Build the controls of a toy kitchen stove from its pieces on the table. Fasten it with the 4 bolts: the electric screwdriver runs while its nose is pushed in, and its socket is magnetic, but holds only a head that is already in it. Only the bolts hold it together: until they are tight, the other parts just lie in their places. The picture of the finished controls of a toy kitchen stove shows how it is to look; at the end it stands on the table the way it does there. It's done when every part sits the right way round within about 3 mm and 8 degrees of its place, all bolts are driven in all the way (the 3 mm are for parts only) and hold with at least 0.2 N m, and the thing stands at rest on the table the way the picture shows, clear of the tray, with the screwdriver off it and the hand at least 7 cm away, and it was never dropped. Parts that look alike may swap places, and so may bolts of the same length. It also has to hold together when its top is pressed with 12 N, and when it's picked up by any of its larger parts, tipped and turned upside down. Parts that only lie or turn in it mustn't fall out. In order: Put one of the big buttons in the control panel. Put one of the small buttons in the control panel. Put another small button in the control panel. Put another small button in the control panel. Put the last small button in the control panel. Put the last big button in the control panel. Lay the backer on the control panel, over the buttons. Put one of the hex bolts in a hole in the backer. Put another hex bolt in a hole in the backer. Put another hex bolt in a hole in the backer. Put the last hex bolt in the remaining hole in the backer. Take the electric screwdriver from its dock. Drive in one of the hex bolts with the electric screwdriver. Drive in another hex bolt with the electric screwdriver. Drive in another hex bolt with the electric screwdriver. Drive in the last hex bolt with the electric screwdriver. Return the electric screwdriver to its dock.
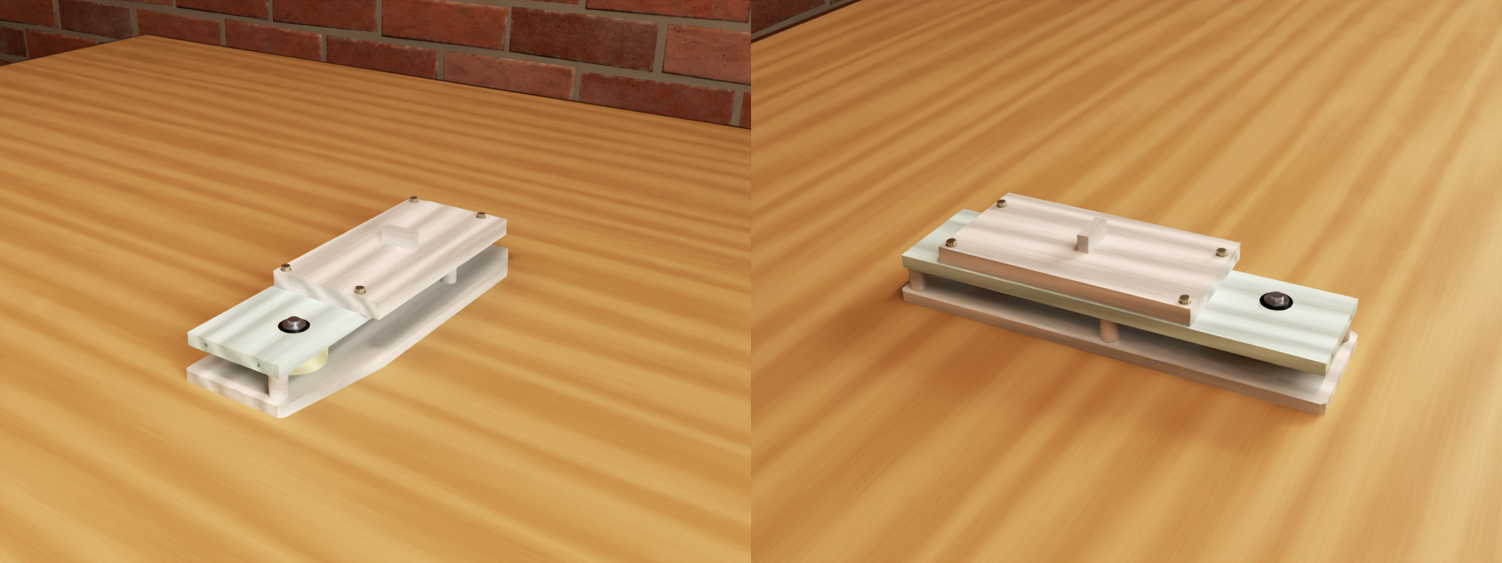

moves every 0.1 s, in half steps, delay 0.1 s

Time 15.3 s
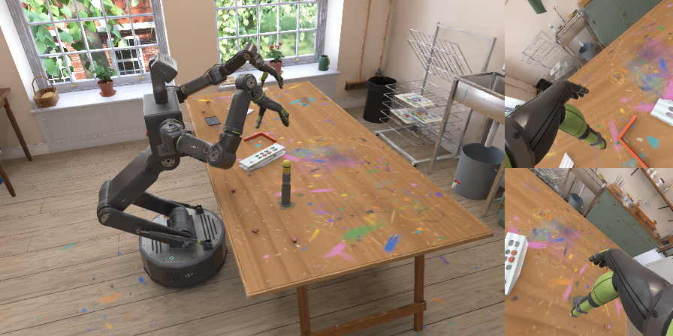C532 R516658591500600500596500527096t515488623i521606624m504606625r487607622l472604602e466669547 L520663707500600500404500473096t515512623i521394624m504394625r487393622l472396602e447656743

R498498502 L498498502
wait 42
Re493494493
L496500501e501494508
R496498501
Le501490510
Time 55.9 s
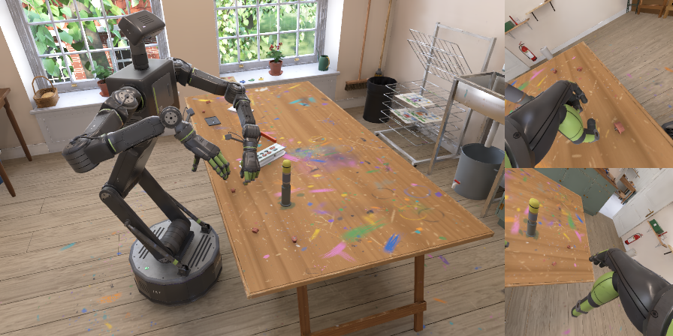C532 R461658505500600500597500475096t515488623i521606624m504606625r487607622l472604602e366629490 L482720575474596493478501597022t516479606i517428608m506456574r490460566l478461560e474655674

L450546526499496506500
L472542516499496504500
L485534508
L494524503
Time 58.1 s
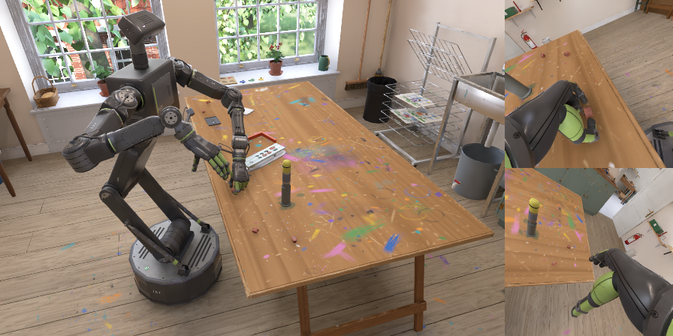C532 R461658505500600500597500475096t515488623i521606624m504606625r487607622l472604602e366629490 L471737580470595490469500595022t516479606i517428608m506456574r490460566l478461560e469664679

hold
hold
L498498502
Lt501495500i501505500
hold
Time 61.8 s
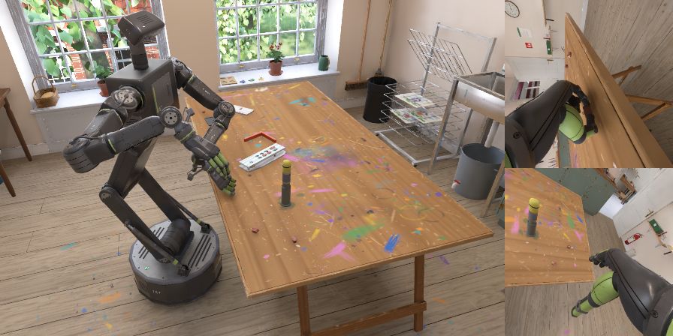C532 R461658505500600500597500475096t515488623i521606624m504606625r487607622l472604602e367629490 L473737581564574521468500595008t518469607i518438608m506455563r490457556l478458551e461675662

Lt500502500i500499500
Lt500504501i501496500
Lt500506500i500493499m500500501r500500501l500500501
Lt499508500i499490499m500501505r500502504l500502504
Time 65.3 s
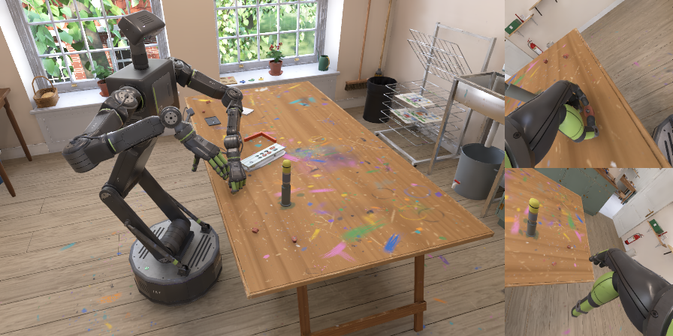C532 R461658505500600500597500475096t515488623i521606624m504606625r487607622l472604602e366629490 L470736580488599496471500596013t518473606i517435608m506456574r490460566l479461560e470663678

Lt499501500i500501500
Lt500497499i501504498m500500499r500500499l500500499
Lt500492497i501508496m500500497r500500497l500500497
Lt500493498i501507497l501500497
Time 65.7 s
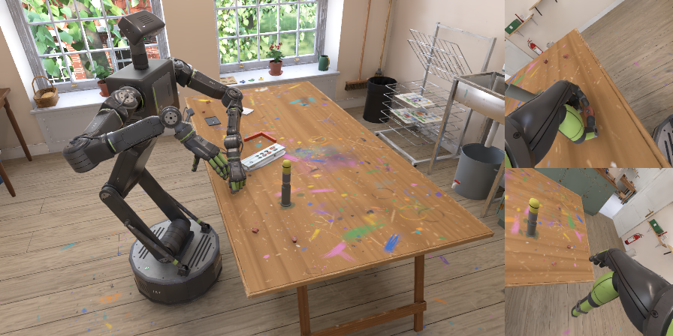C532 R461658505500600500597500475096t515488623i521606624m504606625r487607622l472604602e366629490 L471736580488599496471500596012t517473606i518436608m506456574r490460565l479461559e470663678

Lt501492497i502509497m500500497r500500497
Lt501495498i501506498m500500497r500500497l500500498
Lt501496498i501505498m500500497r500499498
L498500502t500496498l500499499
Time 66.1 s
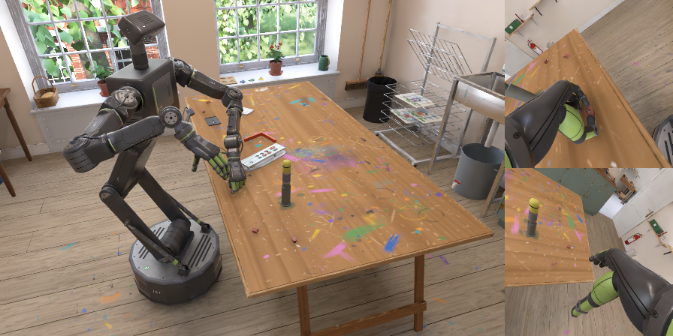C532 R461658505500600500597500475096t515488623i521606624m504606625r487607622l472604602e366629490 L471736580488599496471500596011t518472607i518436608m506456569r490460561l479461556e470663678

hold
Lm500500501
hold
hold
hold
Lr500500501
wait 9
L498498502
L497486504
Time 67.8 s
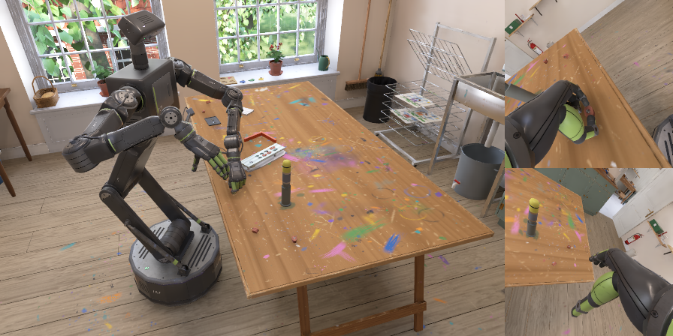C532 R461658505500600500597500475096t515488623i521606624m504606625r487607622l472604602e366629490 L471736580488599496471500596011t518472607i518436608m506456569r490459562l479460555e470663678

L501472506500504498500
L506458515501512496500
L512454528501520496500t500495497i501506497m500500499r499500499
L521456543501528496500i501507497l500500499
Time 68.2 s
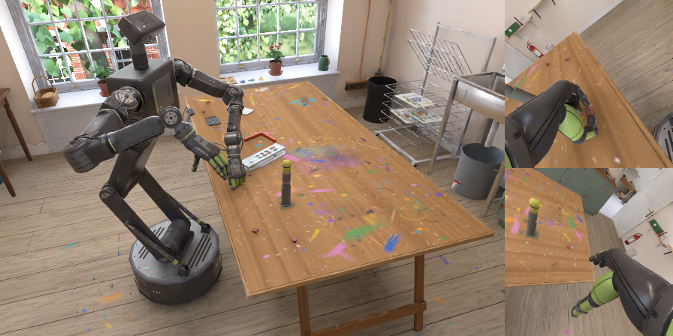C532 R461658505500600500597500475096t515488623i521606624m504606625r487607622l472604602e366629490 L471731582490599497475500597011t518472607i518436608m506456569r490459562l479460555e472660679

L527460554501534496500t500494497m500500498r500499498
L532468563501536494500t500493497i501508497
L533472569501536494500t500493496i501509496m500500498r500499498l500500499
L535476573499536494500t500492496l500499499
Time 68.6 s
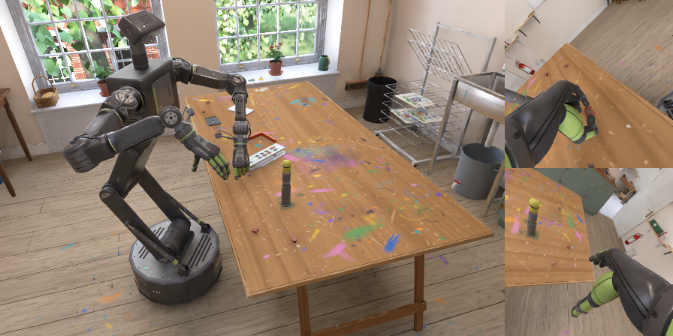C532 R461658505500600500597500475096t515488623i521606624m504606625r487607622l472604602e366629490 L477723592493600500498500600011t518472607i518436608m506456567r490459560l479460554e476648687

L537480573499536494500m500500498l500499499
L536486575499536496500t500496498i501506498m500500499
L538486576499538496500t500497498i501505498m500500501r500500501l501500501e489498537
L538488576499538494500m500500502l501501501
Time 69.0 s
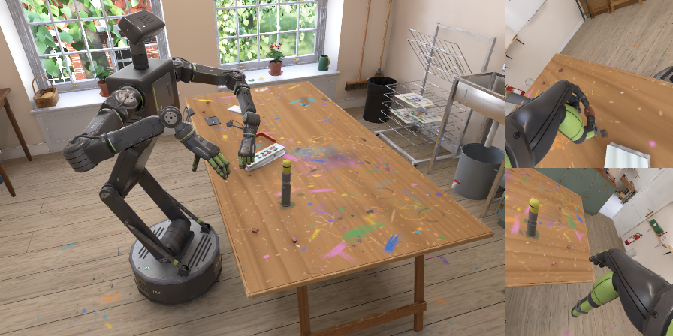C532 R461658505500600500597500475096t515488623i521606624m504606625r487607622l472604602e366629490 L485719608498600500524500597011t518472607i518436608m506456565r490458559l478459553e474647698

L538488576497536494500m500500503r500501502l501501502
L536492575497536494500t500496498i501506498
L535496573499536494500t500495497i501507497
L533502569499536496500m500500499r500500499l500500499e499498504
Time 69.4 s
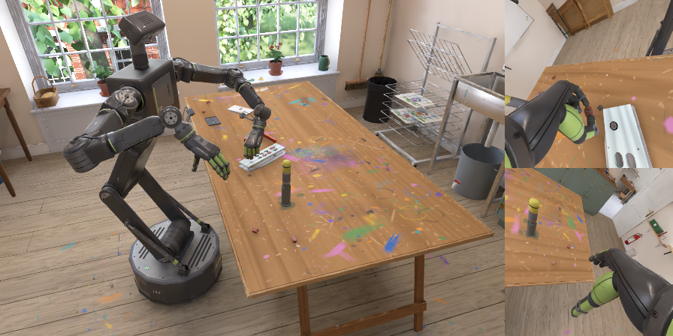C532 R461658505500600500597500475096t515488623i521606624m504606625r487607622l472604602e366629490 L494717624502600498549501587011t518472607i518436608m506456568r490459561l479460555e471646705

L532508565497534496500t500494497i501508497r500499499
L525514552497528496500t500493497i502509496m500500498r500499498
L517520539498524498500l500499499
L513524526498518498500t500492496i502510495m500500498l500499499
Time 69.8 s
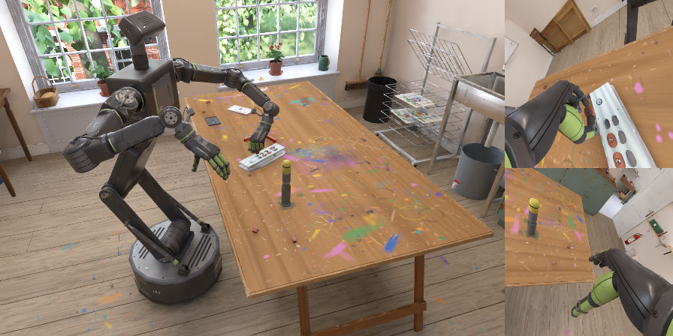C532 R461658505500600500597500475096t515488623i521606624m504606625r487607622l472604602e366630490 L501719637505600495569501573011t518472607i518436609m506456567r490458560l479460554e470647706

L508528517500512498500t500491496r500500499l500499499
L503526508i501511495m500499498r500499498l500500499
L499522504t500494496i501508496
L499512504t500497498i501505498m500500501r499500500
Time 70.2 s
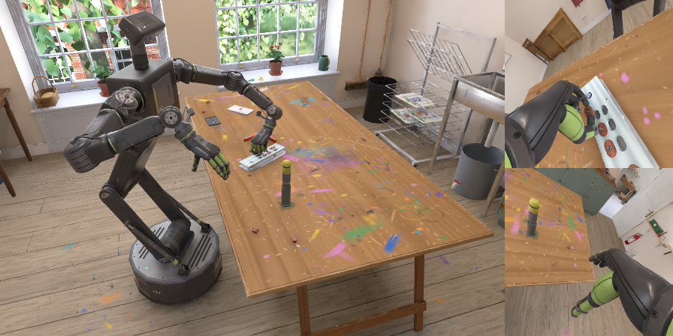C532 R461658505500600500597500475096t515488623i521606624m504606625r487607622l472604602e366630490 L503725641505600494575500566011t518472607i517436608m506456565r490458558l478459553e471650704

Lm500501503r500501502l501500501
Lr500501503l501501502
Lt499497498i501506497m500500502
Lt499496498
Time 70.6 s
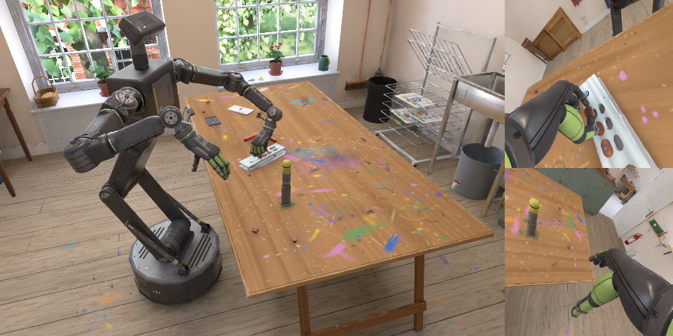C532 R461658505500600500597500475096t515488623i521606624m504606625r487607622l472604602e366630490 L503727641505600494575500566011t518471607i518436609m506456567r490459560l479460554e470651703

L498498502i501507497
Lt500495497m500500499r500500499
Lt500494497i502508496l500499499
Lt500493497i502509496
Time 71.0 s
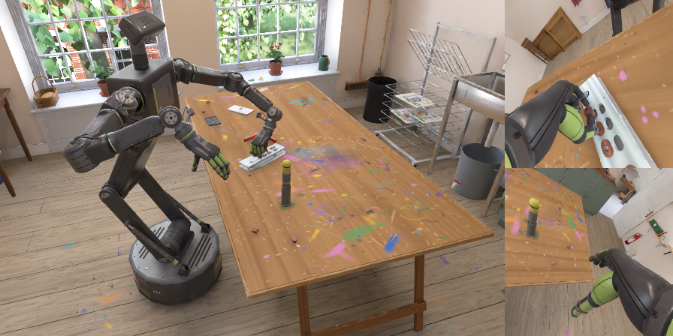C532 R461658505500600500597500475096t515488623i521606624m504606625r487607622l472604602e366630490 L503727641505600494575500566011t518471607i517436609m506456567r490459560l479460555e470651703

Li502510495m500500499r500499499l500499499
L500500502496498501500t500492497m500500498r500499498l500500499
L499502504493496507500t500492496i502511494
L499504504493498507500t500491496m500500498l500500499
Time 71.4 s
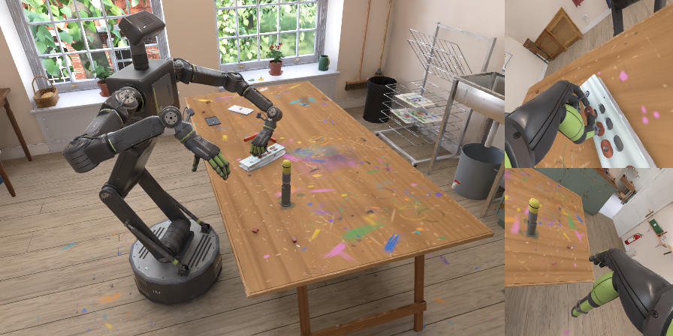C532 R461658505500600500597500475096t515488623i521606624m504606625r487607622l472604602e366630490 L503727641504600493575502567010t518471607i518436609m506456566r490458558l479459553e470651703

L498506502497500504500t500490495i502512493r500500499l500499499
L498504502502500502500m500499498r500499498l500499499
L497502504504500503500l500499499
L497500504507500505500e509494481
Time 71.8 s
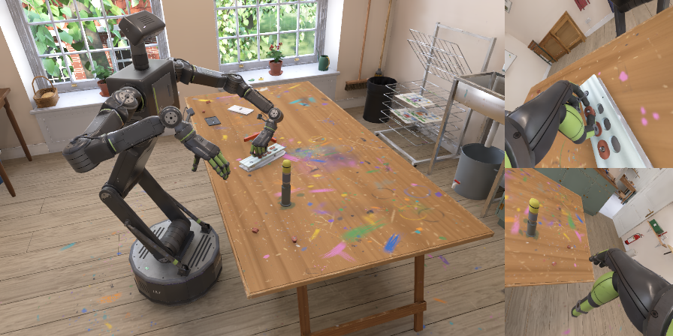C532 R461658505500600500597500475096t515488623i521606624m504606625r487607622l472604602e366630490 L503728641500600491574505567011t518471607i518436609m506455563r490457557l478458552e470653702

L498500502511500509500
L500500500511500511500
L500500500511500511500
L500500500511500509500
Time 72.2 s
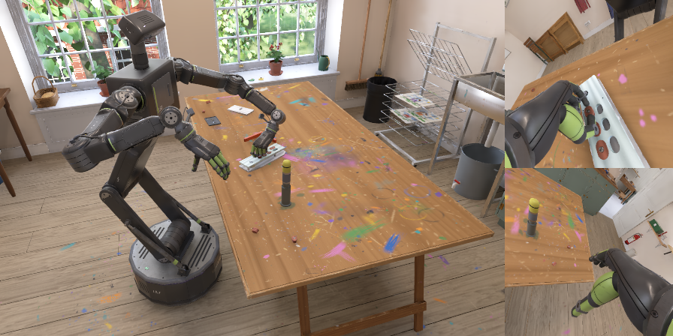C532 R461658505500600500597500475096t515488623i521606624m504606625r487607622l472604602e366629490 L503728642493600499574506567011t518471607i518436609m506455563r490457556l478458551e472652697

L500500500511500509500
L500500500509500507500
L500498502504500503500
L498498502
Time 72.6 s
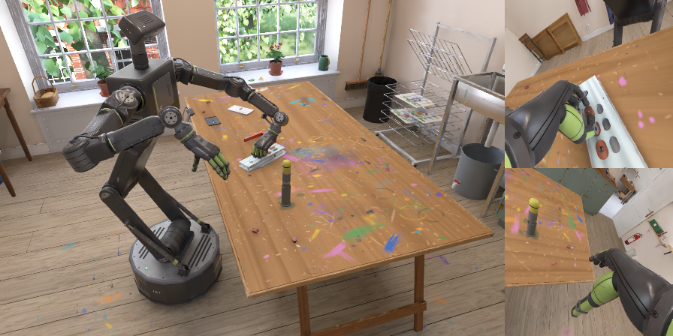C532 R461658505500600500597500475096t515488623i521606624m504606625r487607622l472604602e366629490 L503729641487599506573506568011t518471607i518436609m506455563r490457556l478458551e474653690

hold
hold
hold
hold
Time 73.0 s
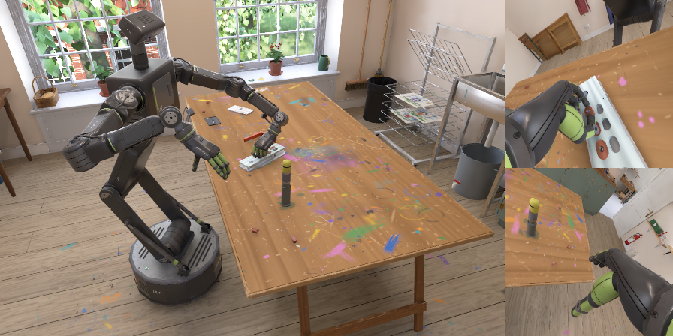C532 R461658505500600500597500475096t515488623i521606624m504606625r487607622l472604602e366629490 L503729641488599505573505568011t518471607i518436609m506455563r490457556l478458551e474653690

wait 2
Lt500491497i502512494
Lt500495498i501506497
Lt500501500i500499500
Lt500502500i500497500
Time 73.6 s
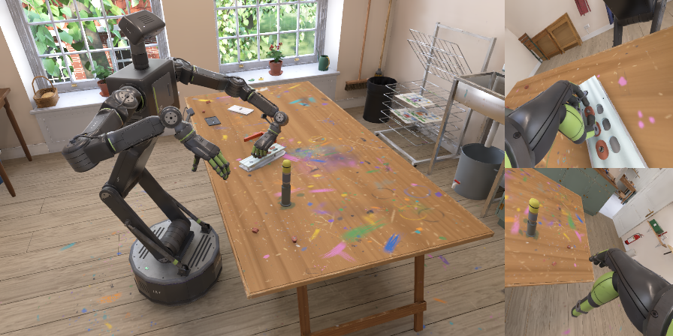C532 R461658505500600500597500475096t515488623i521606624m504606625r487607622l472604602e366629490 L503729641488599505573505568011t518471607i518436609m506455563r490457556l478458551e474653690

Lt500505501i500495500
Lt499505500i499494500m500501503r500502502l500501502
Lt499503499i499496499m500500506r500502504l500501503
Lt499500499m500500506r500503504l501502505
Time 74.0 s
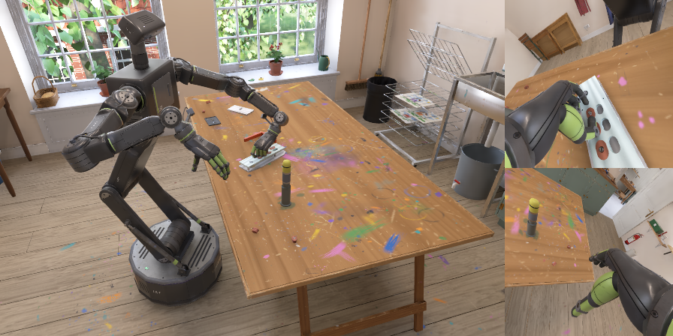C532 R461658505500600500597500475096t515488623i521606624m504606625r487607622l472604602e366629490 L503729641488599505573505568018t518476607i518432609m506455564r490457557l478458552e473653690

Lm500500506r500501506l500500503
L500496502m500501505l501502503
L500494502i500501500m500501504r500500504l501501503
L498494502l501501503
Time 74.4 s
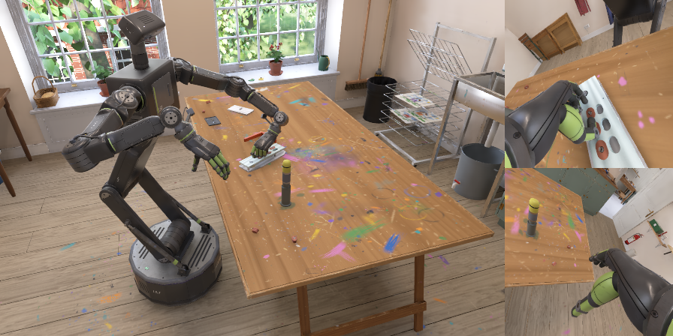C532 R461658505500600500597500475096t515488623i521606624m504606625r487607622l472604602e366629490 L503729641488599505573505568018t517476606i517430608m506456572r490460563l478460556e474653690

Lr500500502
Lm500500501
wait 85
L500496502
L500492502
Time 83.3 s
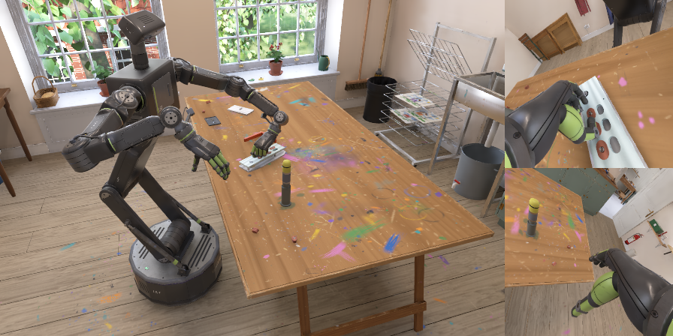C532 R461658505500600500597500475096t515488623i521606624m504606625r487607622l472604602e366629490 L503728641488599505573505568017t517476606i517431608m506456574r490460566l479461559e474652690

L498488502
L498482502
L500478502
L506468499500498500500
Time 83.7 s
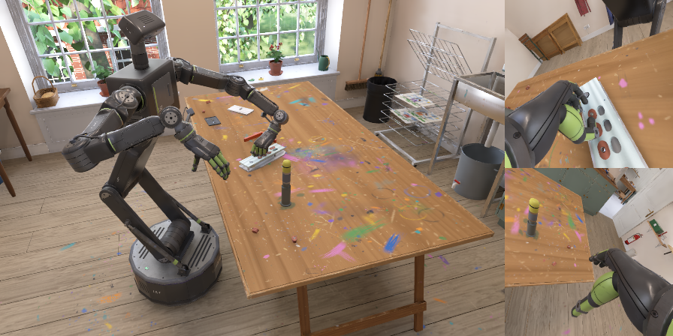C532 R461658505500600500597500475096t515488623i521606624m504606625r487607622l472604602e366629490 L503726641488599505573505568017t517476606i517431608m506456574r490460566l479461559e474651692

L513458492500494500500
L523448477500484498500
L523444465502476498500t500503500i500497500e511470495
L493444459502470498500
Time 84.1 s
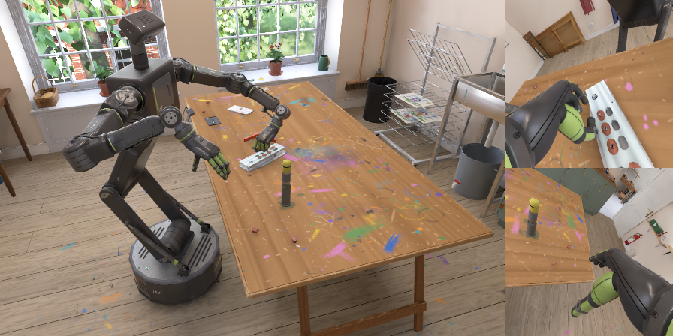C532 R461658505500600500597500475096t515488623i521606624m504606625r487607622l472604602e366629490 L506718639488599505569505572017t517476606i517431608m506456574r490460566l479461559e475648692

L454450464502466498500
L424462478500470498500
L412474491500476498500
L423484500500484500500e479484556
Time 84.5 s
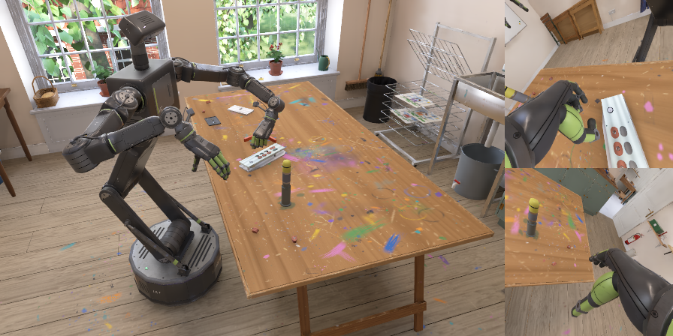C532 R461658505500600500597500475096t515488623i521606624m504606625r487607622l472604602e366629490 L499708631488599504552502586022t517478606i517428608m506456574r490460566l479461559e473642703

L443490503498490500500
L471496502498494502500
L490500503500498502500
hold
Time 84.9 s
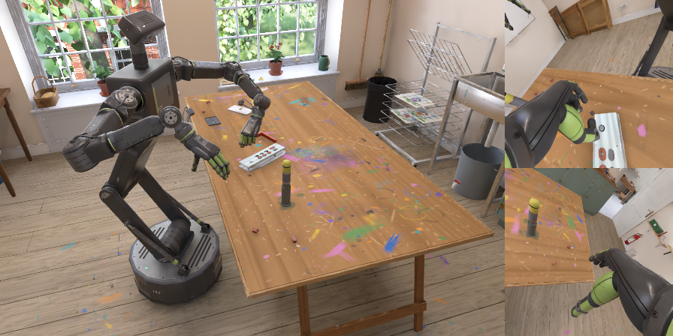C532 R461658505500600500597500475096t515488623i521606624m504606625r487607622l472604602e366629490 L487706631488599503544502590022t517478606i517428608m506456574r490460566l479461559e470640712

hold
hold
hold
B501498501
B502493502
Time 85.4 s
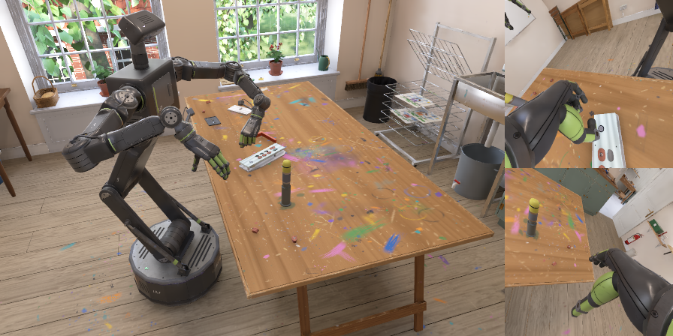C532 R461658505500600500597500475096t515488623i521606624m504606625r487607622l472604602e366629490 L487706631488599503544502590022t517478606i517428608m506456574r490460566l479461559e470640712

B504486503
B506480505
B507474507
B509468508
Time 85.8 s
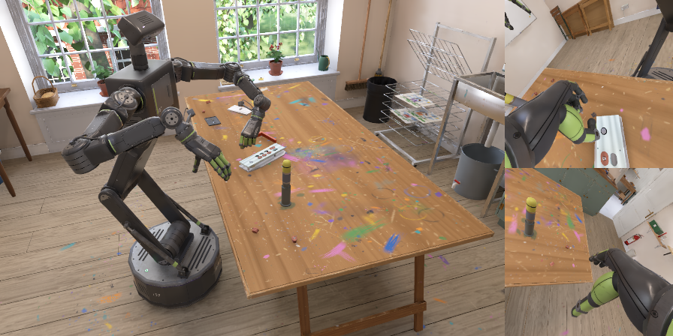C532 R462657501500600500597500476096t515488623i521606624m504606625r487607622l472604602e368629484 L487706627488599503543503590022t517478606i517428608m506456574r490460566l479461559e469640707

B511463510
B513458511
B514453512
B515449513
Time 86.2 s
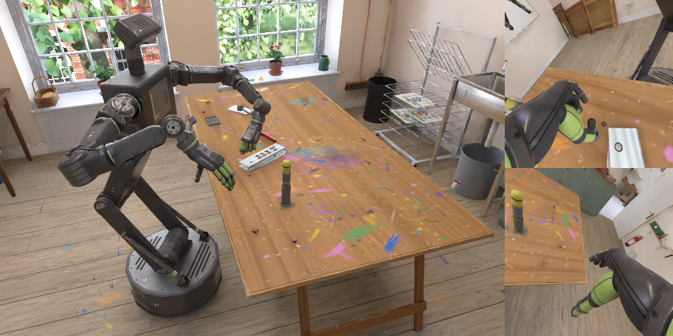C532 R466658487500600500598500478096t515488623i521606624m504606625r487607622l472604602e372629468 L487706614488599503540503591022t517478606i517428608m506456574r490460566l479461559e467640693

B516446515
B517443515
B518440516
B519438516
